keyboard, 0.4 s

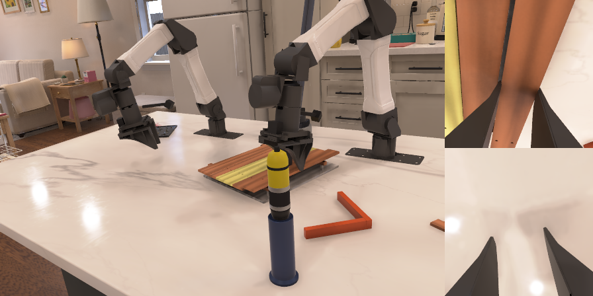R -251 362 1172, 18 98 1, 1 1 -100, 49. L 147 357 869, -14 98 -11, 62 0 -79, 34. Camera 411, -3 32 95, 100 10 0

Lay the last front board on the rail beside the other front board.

L> a1 f2 w1 x3
